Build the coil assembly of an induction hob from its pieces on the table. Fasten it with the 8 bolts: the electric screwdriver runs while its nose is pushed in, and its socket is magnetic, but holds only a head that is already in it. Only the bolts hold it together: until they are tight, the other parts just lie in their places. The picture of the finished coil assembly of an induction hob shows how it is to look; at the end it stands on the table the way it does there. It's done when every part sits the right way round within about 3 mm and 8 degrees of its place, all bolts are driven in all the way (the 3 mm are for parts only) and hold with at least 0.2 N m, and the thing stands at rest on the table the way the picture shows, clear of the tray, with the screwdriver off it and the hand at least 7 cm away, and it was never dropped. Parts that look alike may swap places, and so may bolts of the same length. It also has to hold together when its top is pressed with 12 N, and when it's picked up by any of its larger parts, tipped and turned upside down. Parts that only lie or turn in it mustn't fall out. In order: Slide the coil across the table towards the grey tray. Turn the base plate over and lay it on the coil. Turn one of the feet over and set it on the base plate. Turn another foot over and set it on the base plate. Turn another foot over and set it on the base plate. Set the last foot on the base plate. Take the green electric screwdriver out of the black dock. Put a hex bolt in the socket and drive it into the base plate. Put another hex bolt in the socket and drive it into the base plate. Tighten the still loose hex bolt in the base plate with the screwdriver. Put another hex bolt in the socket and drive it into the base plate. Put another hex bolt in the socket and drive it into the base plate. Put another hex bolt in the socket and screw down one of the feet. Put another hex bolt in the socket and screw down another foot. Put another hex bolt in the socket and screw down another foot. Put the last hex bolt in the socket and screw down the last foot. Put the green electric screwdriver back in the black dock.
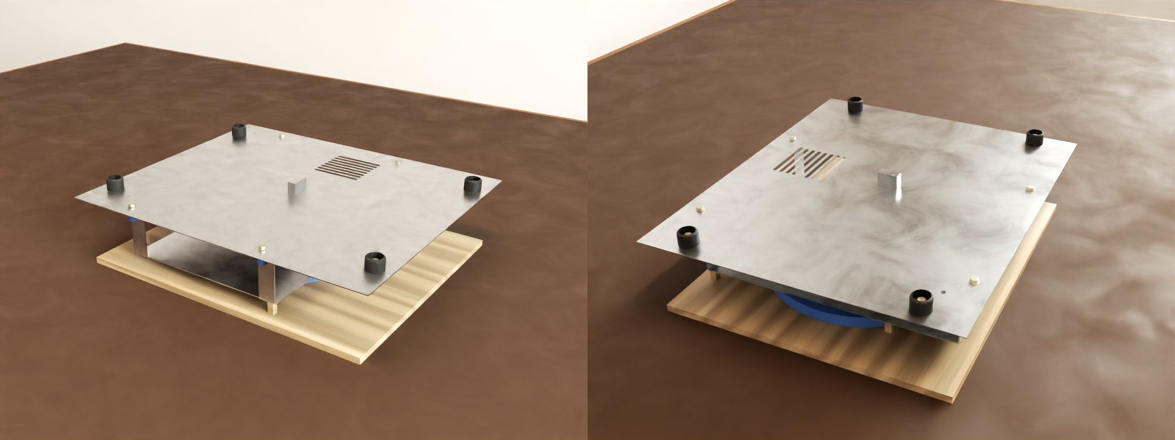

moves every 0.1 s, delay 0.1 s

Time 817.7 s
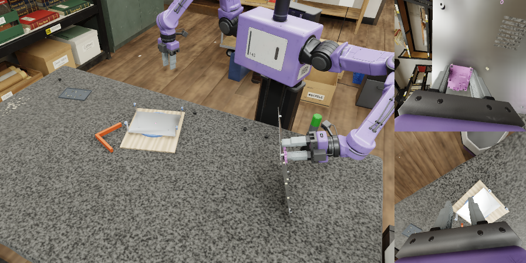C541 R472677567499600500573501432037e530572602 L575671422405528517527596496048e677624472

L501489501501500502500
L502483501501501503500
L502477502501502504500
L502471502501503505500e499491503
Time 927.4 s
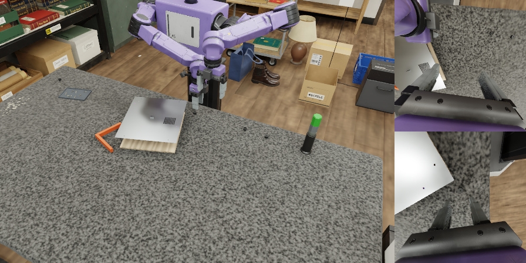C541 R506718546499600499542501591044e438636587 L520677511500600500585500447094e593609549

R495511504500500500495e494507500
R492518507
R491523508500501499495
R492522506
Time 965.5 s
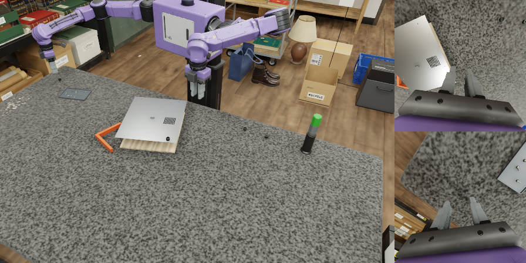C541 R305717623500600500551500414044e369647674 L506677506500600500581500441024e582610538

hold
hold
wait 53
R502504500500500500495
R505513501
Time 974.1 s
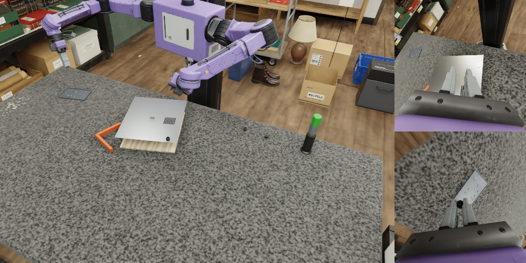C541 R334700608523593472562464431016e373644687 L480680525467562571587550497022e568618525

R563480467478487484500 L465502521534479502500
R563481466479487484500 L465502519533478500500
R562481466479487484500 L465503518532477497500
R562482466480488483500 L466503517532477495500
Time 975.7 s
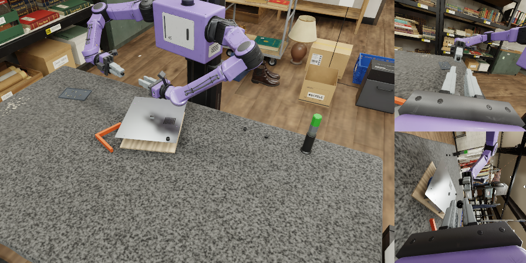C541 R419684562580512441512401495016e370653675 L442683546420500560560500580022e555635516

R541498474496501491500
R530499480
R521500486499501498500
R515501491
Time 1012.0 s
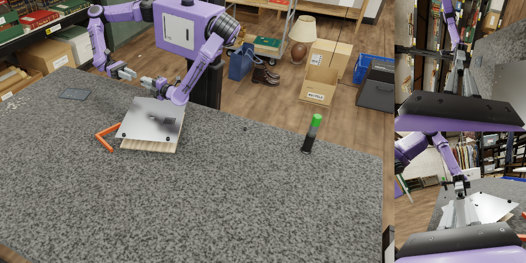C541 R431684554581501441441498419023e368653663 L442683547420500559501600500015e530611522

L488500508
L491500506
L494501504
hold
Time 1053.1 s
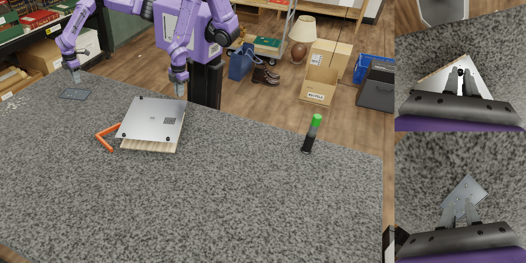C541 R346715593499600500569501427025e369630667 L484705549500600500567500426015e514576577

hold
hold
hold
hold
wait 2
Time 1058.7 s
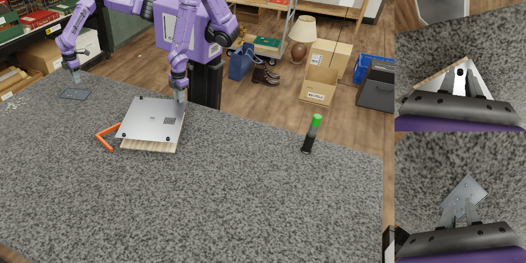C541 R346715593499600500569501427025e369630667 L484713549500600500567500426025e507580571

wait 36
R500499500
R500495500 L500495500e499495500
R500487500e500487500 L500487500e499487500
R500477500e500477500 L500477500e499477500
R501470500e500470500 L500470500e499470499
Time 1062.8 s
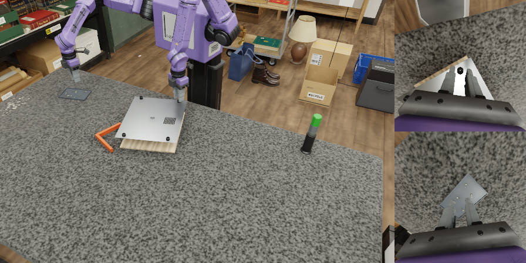C541 R345712593499600500569501427025e369628667 L484710549500600500567500426025e507579571

R501465500e500465500 L500466500e499465499
R501464500e500463500 L500464500e498463498
R500465500e499465500 L501466500e497464497
R500471500e499470500 L501470500e494467496
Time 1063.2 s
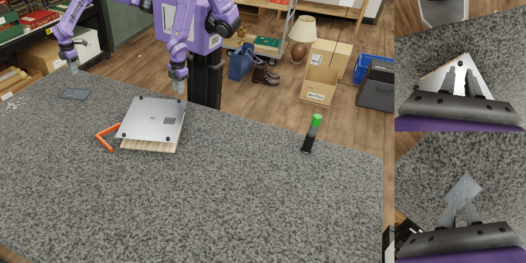C541 R346700593499600500569501427025e369617667 L484698549500600500567500426025e508568572

R500479500e498478500 L501478500e492474495
R500489500 L500488500
hold
hold
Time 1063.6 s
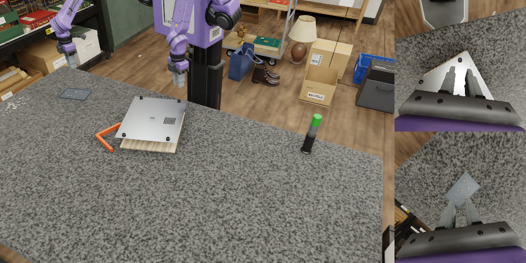C541 R346693593499600500569501427025e369608667 L484691549500600500567500426025e508559572

hold
hold
hold
R500499500
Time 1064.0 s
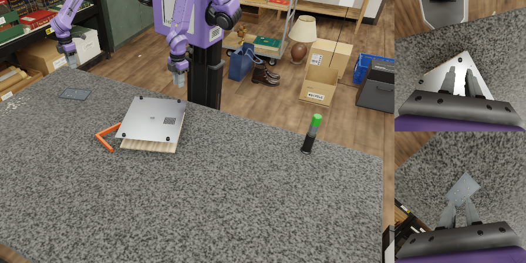C541 R346693593499600500569501427025e369609667 L484691549500600500567500426025e508559572

hold
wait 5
L499500501
L497500503502501500500e499498495
L494499508504503501500
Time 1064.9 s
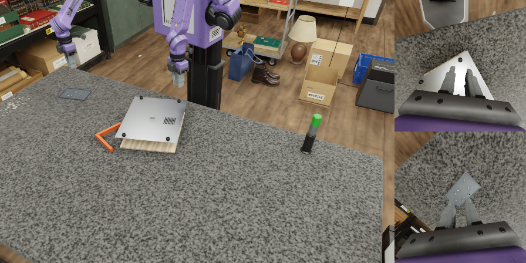C541 R346693593499600500569501427025e369608667 L484691549500600500567500426025e508559572

L489499513507505502500
L484498519510506503500e509501477
L479497523512508504500
L475493525514510505500e517506464
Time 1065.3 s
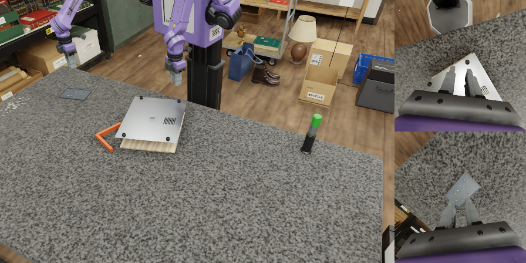C541 R346693593499600500569501427025e369608667 L479691554498600509562508422025e509559567

L473490526516511506500e520510459
L470485524517512507500e525513454
L469481520517512509500e528518451
L468477513516512511500e532523449
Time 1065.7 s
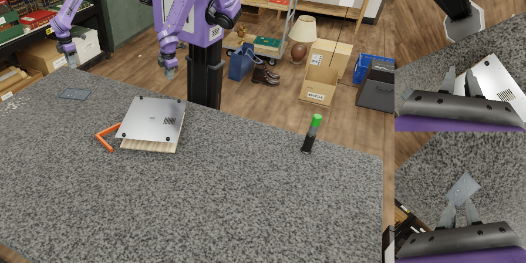C541 R346693593499600500569501427025e369608667 L471688562494596526552525418025e515561554

L469473504515511512500e536529448
L471471491513509513500e540535449
L475472477511507513500e544541451
L481474461508503513500e548547456
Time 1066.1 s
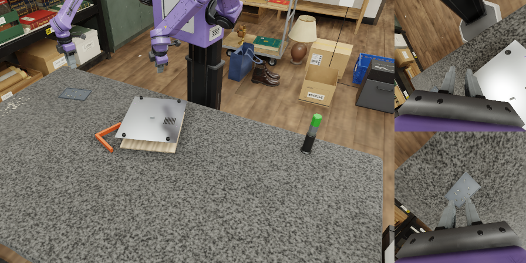C541 R346693593499600500569501427025e369608667 L459677564485588546534548419025e526571536

L490479445505500512500e552552462
L501486429501495511500e556555470
L514495416499491508500e559556479
L531506405496487504500e560556488
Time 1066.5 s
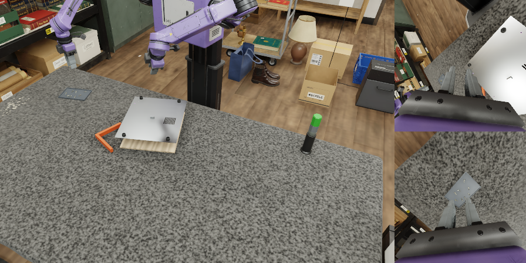C541 R345693593499600500569501427025e369608667 L455670544473582550526557422025e544588522

L551516399495483500500e561555498
L572526396494479496500e563552508
L593534400494476492500e562548518
L611535405494473488500e559542526
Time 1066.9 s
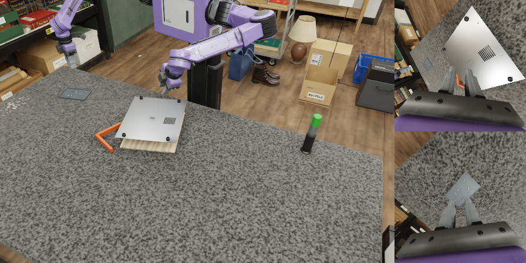C541 R346693593499600500569501427025e369608667 L474676509463584539542553426025e566607520

L625528413495470487500
L638518423495467487500
L650510438496465486500
L659504457497465484500e543514546
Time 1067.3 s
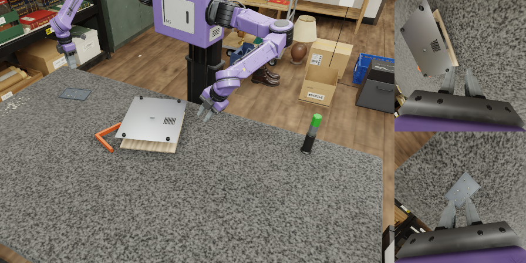C541 R346693593499600500569501427025e369608667 L518685478465591520573540445025e586620531

Re500501500 L663498476498466482500e537505546
L659490494499468482500
L655483509500469480500e527491543
Re501501501 L649470519500470481500e523485542
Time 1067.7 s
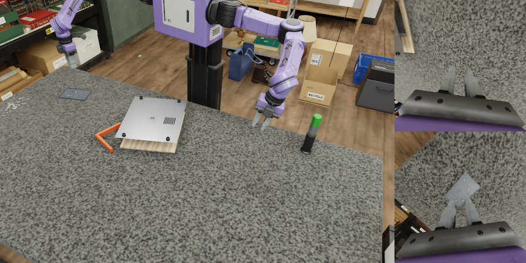C541 R346693593499600501569501427025e369608667 L572685469478597507595524478025e600624546

L619469526499476484500
L595469525499480487500e511486527
L569469520498485490500
L546475514499489494500
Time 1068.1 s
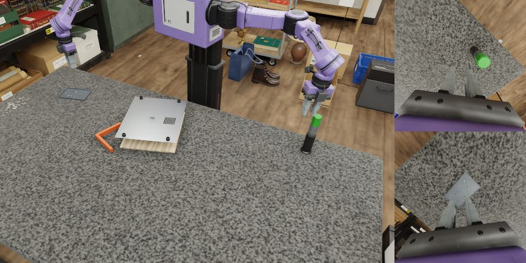C541 R346693593499600500569501427025e369608667 L615675478494600502600505508025e607619560

L527482508499493496500
L513490503
L504497501
hold
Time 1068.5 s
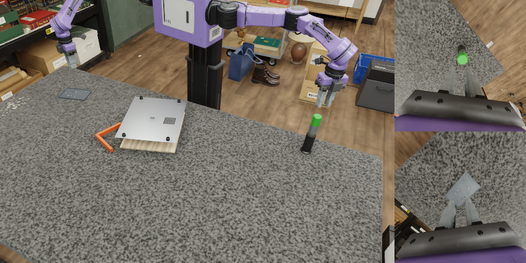C541 R346693593499600500569501427025e369608667 L625669481499600501599501516025e608617563

hold
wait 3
R500501500500500500540 L500500499499500500540
R500504500500500500540 L500499499499500500540
R500507500500500500540 L500499499499500500540
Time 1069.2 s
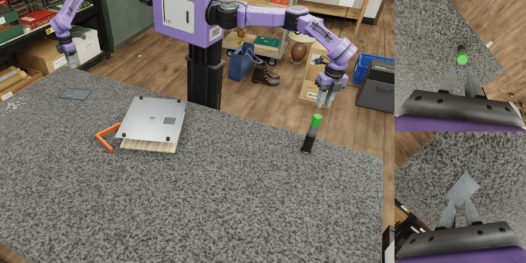C541 R346693593499600500569501427025e369608667 L625669481499600501599501516025e608617563

R500508500500500500537 L499499500500500500517
R500506500
L500500500
R500501500
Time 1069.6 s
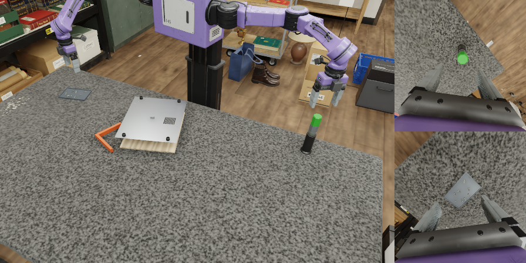C541 R346695593499600501569501427094e369609666 L625669481499600500599501516080e608617564

hold
hold
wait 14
L500500500499500500472
L500504501500498500500
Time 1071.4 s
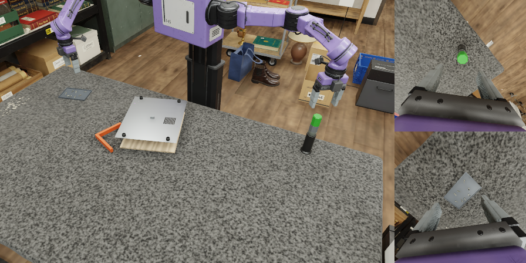C541 R346696593499600500569501427094e369609666 L625669481499600500599501516080e608617563

L500509503500495500500
L501516506501491500500
L502522508502487500500
L501531508502486500500
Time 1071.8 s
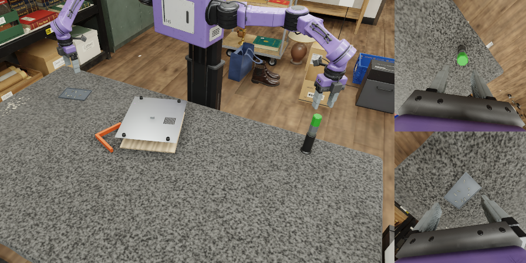C541 R346696593499600500569501427094e369609666 L625671482499600500598501521052e608617564

L500542506502487500500
L499550505501491500500
L500552504
L501546504
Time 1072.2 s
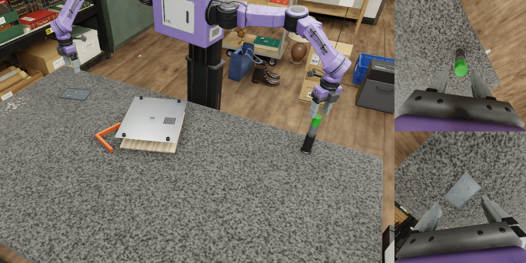C541 R346696593499600500569501427094e369609666 L625682484499600502594500535052e608618564

L502537503
R500500500 L501526502
L500518501
L499511500
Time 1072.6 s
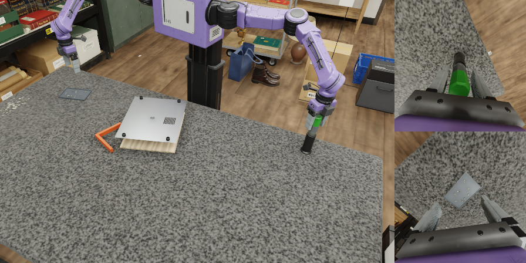C541 R346696593499600500569501427094e369609666 L626699485499600503593500538052e608620562

L499508500
hold
L500502500
hold
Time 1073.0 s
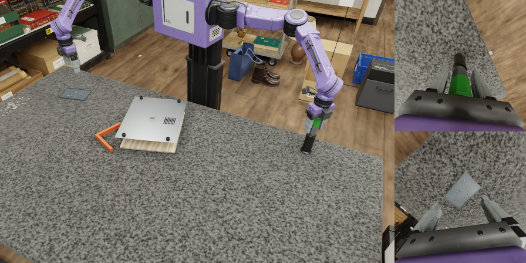C541 R346696593499600500569501427094e369609666 L625703485499600502593500538052e608621562

L500500500500500500460
L500500500500500500460
L500500500500500500460
L500500500500500500490
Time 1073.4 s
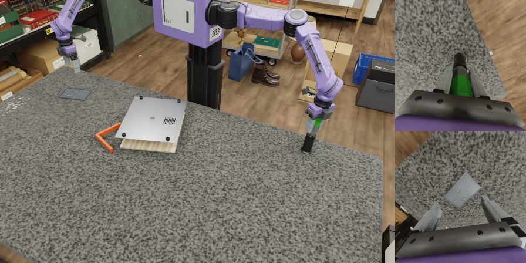C541 R346696593499600500569501427094e369609666 L625703485499600502593500538037e608621561

L500500500500500500490
L500500500500500500490
L500499500
L500496500
L501490500
L500483499499500500500
L500476499
L500472499
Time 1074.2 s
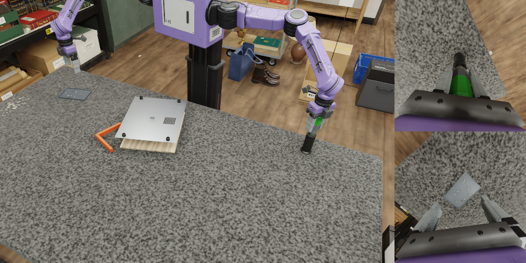C541 R346696592499600501569501427094e369609666 L626700485499600502593500537037e608620562

L500467499
L500463499499500500500
L500459499
L500459500
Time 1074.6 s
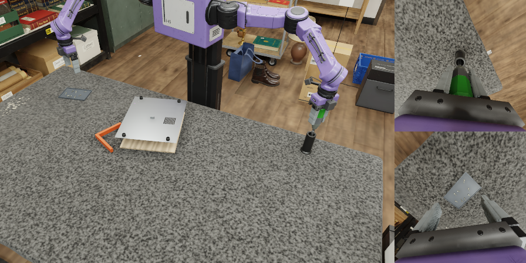C541 R346696592499600500569501427094e369609666 L626690484499600501593500537037e609618565

L499462500499500500500
L499468500
L499475499
L499484499
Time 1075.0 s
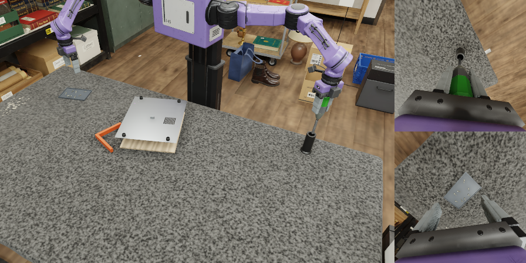C541 R346696592499600500569501427094e369609666 L626677484499600500593501537037e609616567

hold
L500498500
hold
hold
hold
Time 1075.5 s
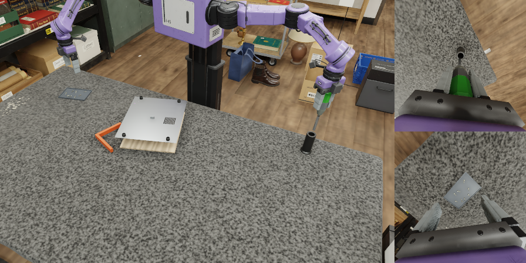C541 R346696592499600500569501427094e369609666 L625673484499600500593501537037e609615567

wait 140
L500506502501500500500
L501515503502500500500
L501524503503500500500
L501527502
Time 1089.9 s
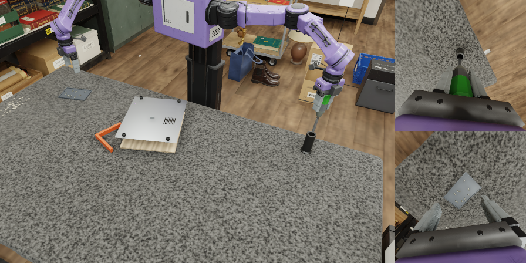C541 R346696593499600500569501427094e369609666 L626675484499600501593500537037e609615566

L500529502
L499529502
L499528502
L500528502
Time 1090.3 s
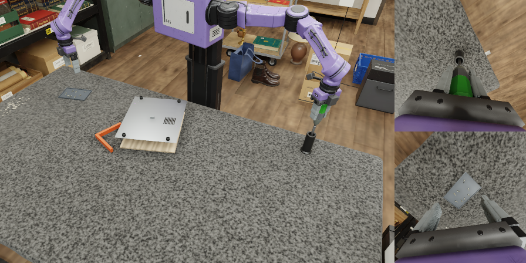C541 R346696592499600500569501427094e369609666 L626687485499600503593500537037e609617565

L500528501
L500527500
L500521500
L500515500
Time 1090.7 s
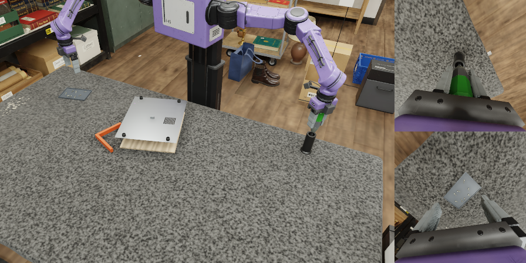C541 R346696592499600500569501427094e369609666 L626697485499600503593500538037e608619563

L500509500
L500506500
L499504500
L499503501
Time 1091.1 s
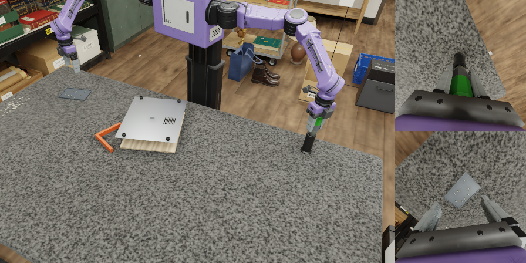C541 R346696593499600500569501427094e369609666 L626701485499600503593500538037e608620561

L500503501
L500502501
L501501500
L501501500500500499500
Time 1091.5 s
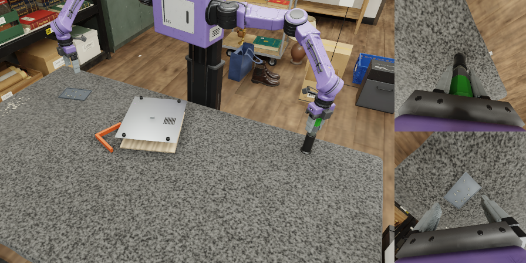C541 R346696593499600500569501427094e369609666 L625702485499600503593500537037e607620561

hold
L501500500
hold
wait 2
L501501500500500500514
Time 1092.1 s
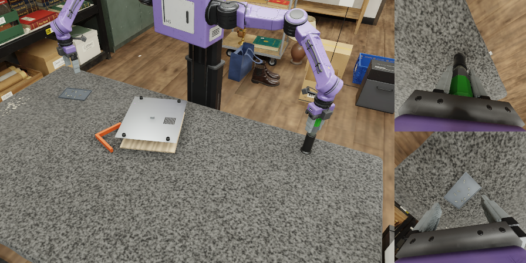C541 R346696593499600500569501427094e369609666 L625703485499600503593500537037e607620561

L501501500500500500511
hold
hold
hold
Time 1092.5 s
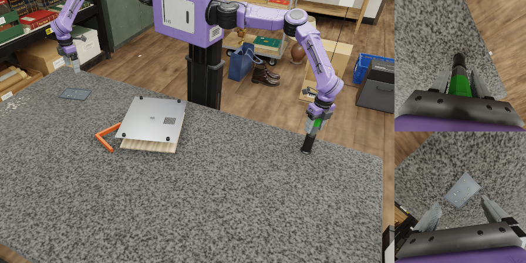C541 R346696592499600500569501427094e369609666 L626703485499600503593500537048e607620561

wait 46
L500499499499500500500
hold
L500500498498499499500
L500500498498499499500
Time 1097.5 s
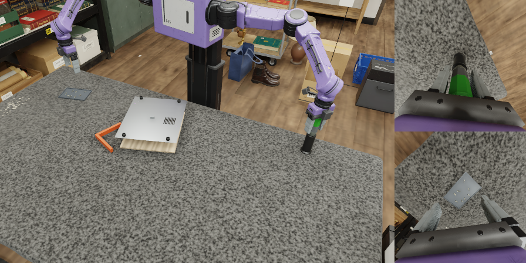C541 R346696593499600500569501427094e369609666 L626703485499600502593500537048e607620561

hold
hold
hold
L500500500500500500460
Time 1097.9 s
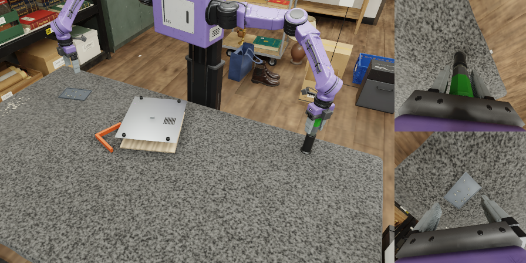C541 R346696593499600500569501427094e369609666 L626703484500600500592500538048e608620561

L500500500500500500460
L500500500500500500460
L501500500500500500490
L501500500500500500490
L501500500500500500490
hold
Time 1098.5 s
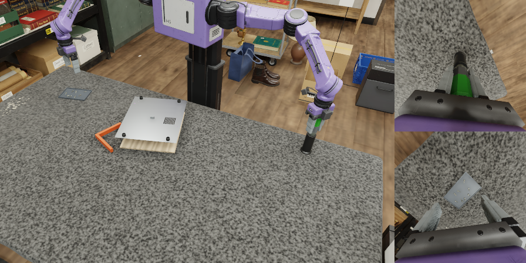C541 R346696593499600500569501427094e369609666 L626703484500600500592500538033e608620561

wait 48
L501496500
L501492500
L501485501
L500478501
